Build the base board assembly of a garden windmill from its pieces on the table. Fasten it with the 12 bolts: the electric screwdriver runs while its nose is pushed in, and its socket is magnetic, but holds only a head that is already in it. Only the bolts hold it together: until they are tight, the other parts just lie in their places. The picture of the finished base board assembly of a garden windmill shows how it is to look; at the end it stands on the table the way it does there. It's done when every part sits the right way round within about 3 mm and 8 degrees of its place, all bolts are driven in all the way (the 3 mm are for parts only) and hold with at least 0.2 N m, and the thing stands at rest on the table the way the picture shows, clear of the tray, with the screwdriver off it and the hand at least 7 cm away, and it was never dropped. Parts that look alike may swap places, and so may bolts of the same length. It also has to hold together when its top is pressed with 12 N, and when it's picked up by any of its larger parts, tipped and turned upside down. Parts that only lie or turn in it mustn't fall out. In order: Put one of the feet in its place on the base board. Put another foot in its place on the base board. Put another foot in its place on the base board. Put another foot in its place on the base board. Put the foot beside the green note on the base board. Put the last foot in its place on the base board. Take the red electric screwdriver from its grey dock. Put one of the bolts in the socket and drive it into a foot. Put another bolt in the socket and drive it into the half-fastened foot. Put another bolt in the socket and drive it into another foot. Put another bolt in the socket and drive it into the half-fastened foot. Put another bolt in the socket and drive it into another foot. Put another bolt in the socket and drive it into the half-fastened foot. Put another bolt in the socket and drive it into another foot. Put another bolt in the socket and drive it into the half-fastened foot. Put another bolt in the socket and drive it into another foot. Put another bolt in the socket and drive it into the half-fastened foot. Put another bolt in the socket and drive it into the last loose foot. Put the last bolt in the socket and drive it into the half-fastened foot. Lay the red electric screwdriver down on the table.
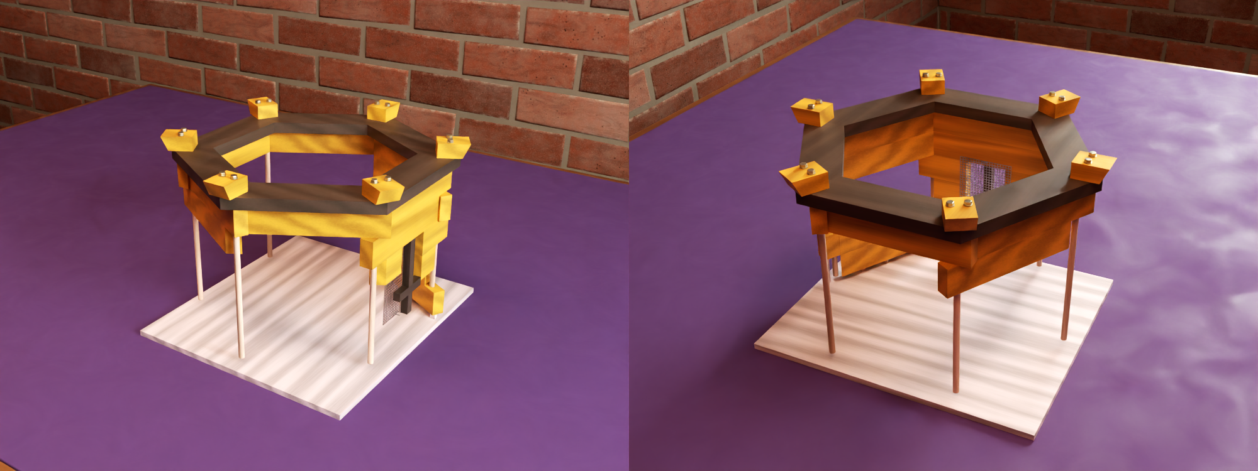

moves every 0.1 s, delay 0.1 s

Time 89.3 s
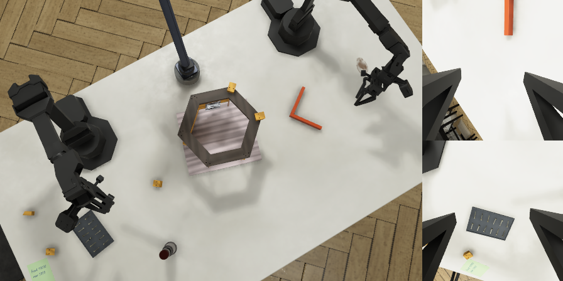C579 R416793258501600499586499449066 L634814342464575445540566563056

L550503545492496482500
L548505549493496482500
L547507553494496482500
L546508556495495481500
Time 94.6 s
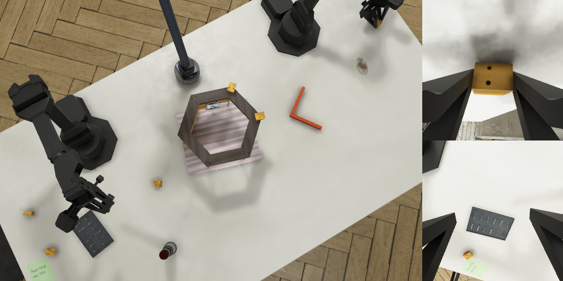C579 R416793258501600499586499449066 L677855440545579459571496571031

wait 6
L504490501501500498500
L506478502501500497500
L506468502
L507464502502501495500
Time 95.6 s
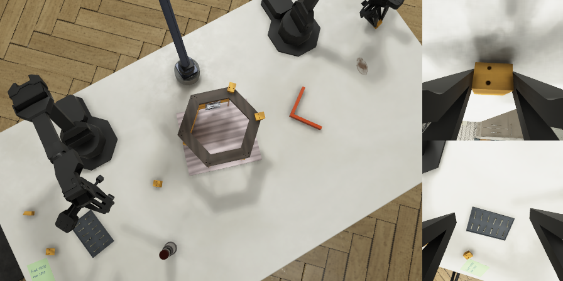C579 R416793258501600499586499449066 L677854440545579459570497571031

L506470502
L505479502
hold
hold
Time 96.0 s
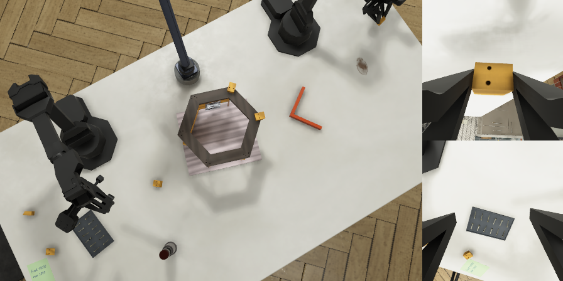C579 R416793258501600499586499449066 L677847440546579459571496571031

hold
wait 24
L506484499502502497500
L508475493502505496500
L512467479505513494500
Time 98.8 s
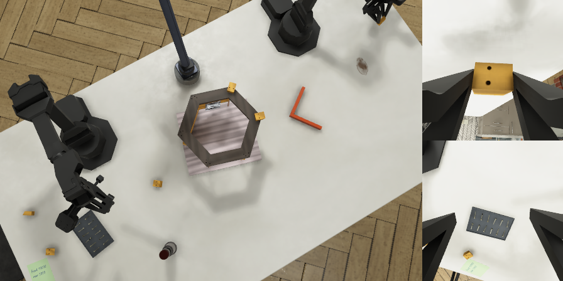C579 R416793258501600499586499449066 L677847440546579459571495570031

L517463463508523491500
L519462448511531489500
L519463439512535487500
L516464435512537486500
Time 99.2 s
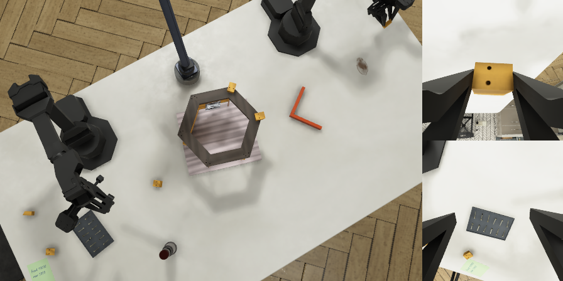C579 R416793258501600499586499449066 L680840430541579455583488555031

L511464435512537485500
L507465435511536485500
L505466434511535485500
L500467433510535484500
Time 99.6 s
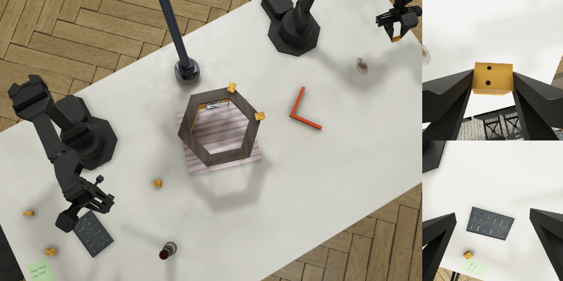C579 R416793258501600499586499449066 L683832409531581450595472515031

L494467431509535484500
L488468431507534484500
L484468432506533484500
L480468433506532483500
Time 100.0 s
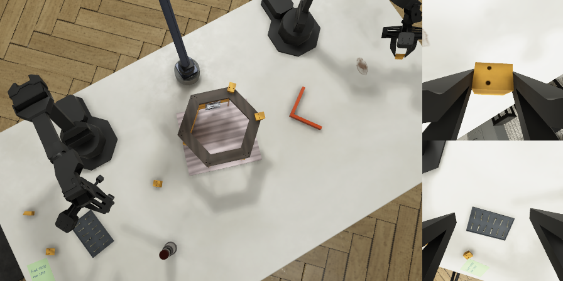C579 R416793258501600499586499449066 L681825387522582448588460475031

L476467434505532483500
L472466435504532483500
L470464436503532483500
L467465438502531483500
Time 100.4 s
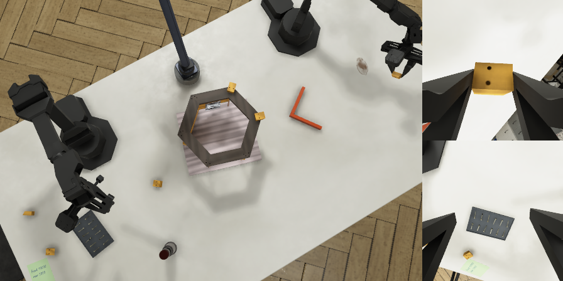C579 R416793258501600499586499449066 L672820366515583447566452443031

L465467440501530483500
L461470443501530483500
L459472446500529483500
L455473448500529484500
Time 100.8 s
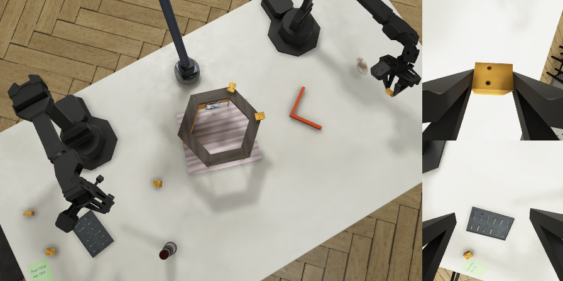C579 R416793258501600499586499449066 L661812347510583445534446423031

L451472449499528484500
L448473452498528484500
L446475455498528485500
L446475458497527485500
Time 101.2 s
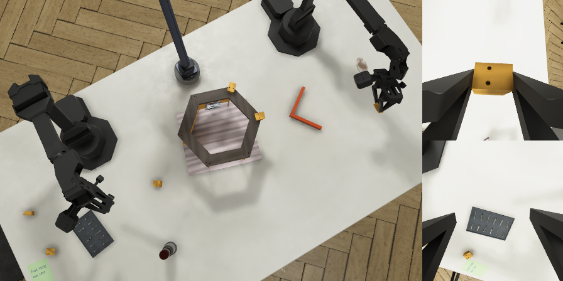C579 R416793258501600499586499449066 L645807331505583444499444417031

L445475460496526485500
L443475463495526485500
L441475465495526485500
L438475469495526486500
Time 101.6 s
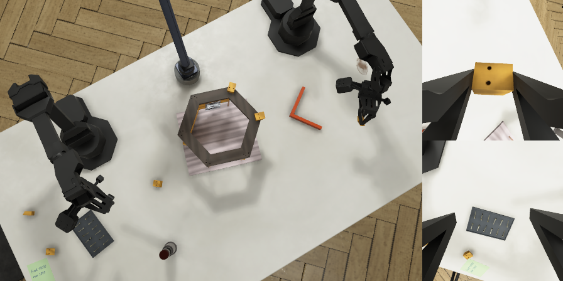C579 R416793258501600499586499449066 L626801319500581442465445424031

L435475474494525487500
L432476478494525487500
L430478480493525487500
L431479482493525487500
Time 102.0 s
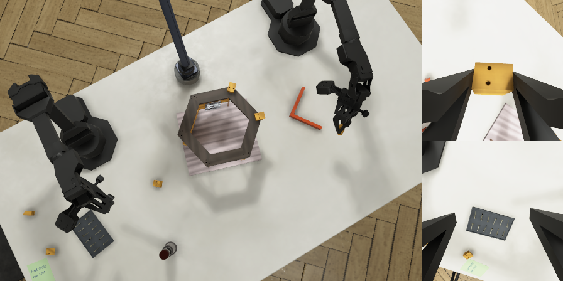C579 R416793258501600499586499449066 L605796311494580440438450440031

L432483485492525488500
L432484489492524489500
L430484493491524489500
L428483497490524490500
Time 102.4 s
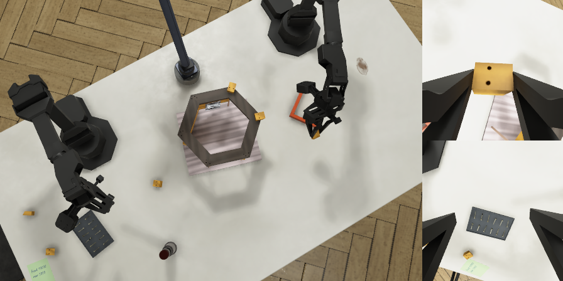C579 R416793258501600499586499449066 L583793307487577438417457463031

L427482502490524490500
L428482506489524490500
L430482509489523491500
L430484512488523491500
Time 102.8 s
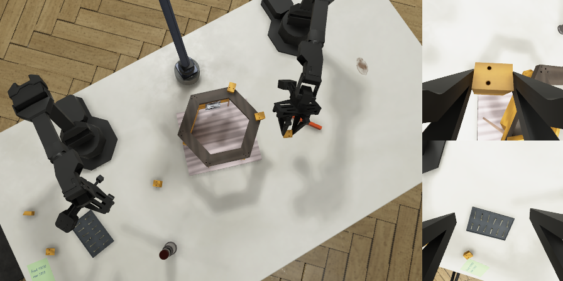C579 R416793258501600499586499449066 L560791308479575437406466491031

L431488515489523492500
L430492519489523492500
L431496523489523493500
L433499526489523493500
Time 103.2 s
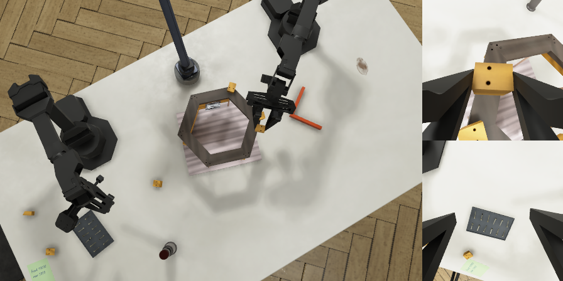C579 R416793258501600499586499449066 L537789312470570436405476519031

L436501527489523494500
L438502530489522494500
L439504534489522495500
L439506539489522495500
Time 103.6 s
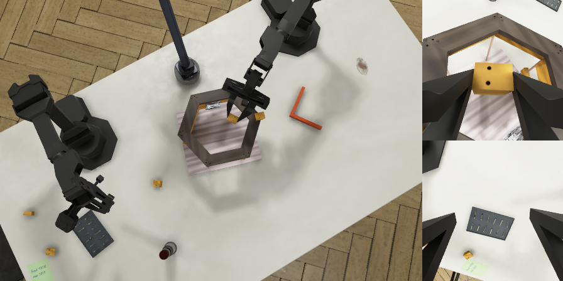C579 R416793258501600499586499449066 L516790321459566437411487545031

L439508542489522496500
L445511541490519497500
L454513536492516498500
L466515528494511499500
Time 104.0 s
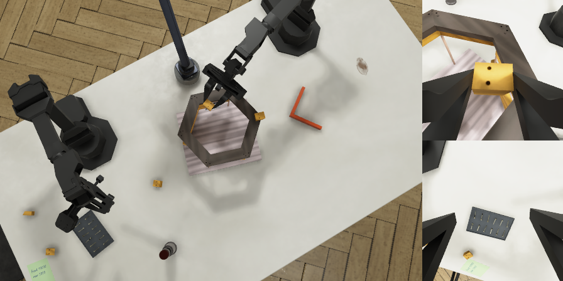C579 R416793258501600499586499449066 L497794334448562442424497565031

L478515519496508500500
L486512512
L491508507
L494505504498501501500
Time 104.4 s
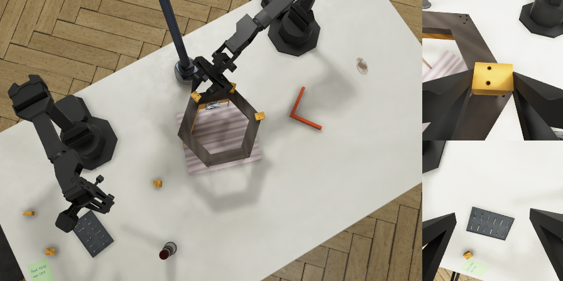C579 R416793258501600499586499449066 L488800342443561445432502573031

L495504503
L495504503
L496503503
L496501502499501501500
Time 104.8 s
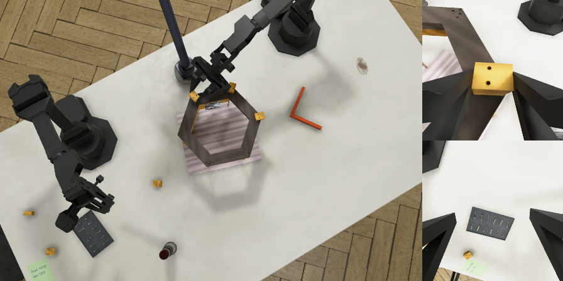C579 R416793258501600499586499449066 L487803343442560445432502573031

hold
hold
hold
hold
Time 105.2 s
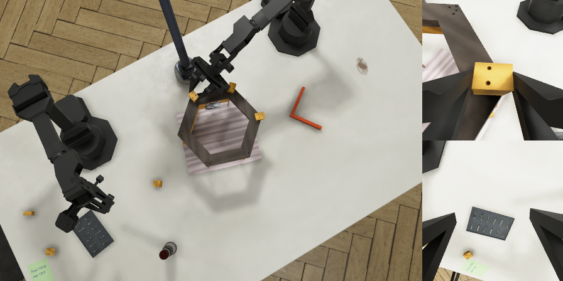C579 R416793258501600499586499449066 L486804344442560445432502574031

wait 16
L498495501
L497495502
L496496503
L495496503
L495497503
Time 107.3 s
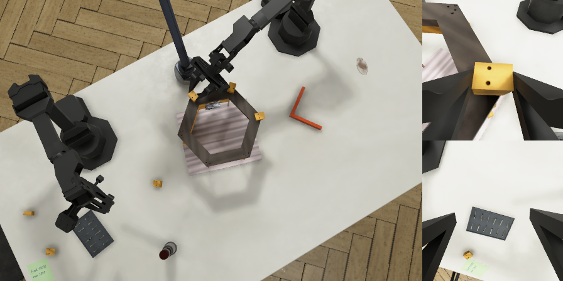C579 R416793258501600499586499449066 L486804344442560445432502574031

hold
L497497501
L498497500
L498498501
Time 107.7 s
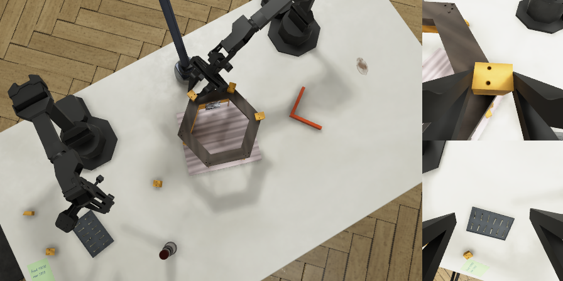C579 R416793258501600499586499449066 L485805345442560445432502574031

L498499501
hold
L498498501
L498499501
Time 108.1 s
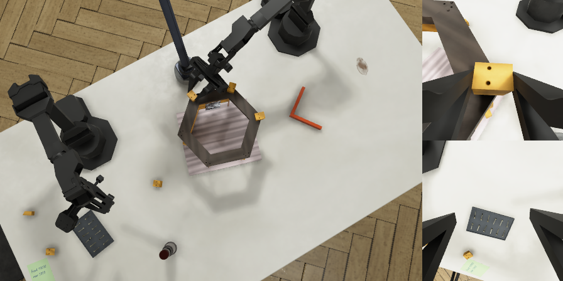C579 R416793258501600499586499449066 L485806345442560445432502574031

L498500501
L498500501
hold
hold
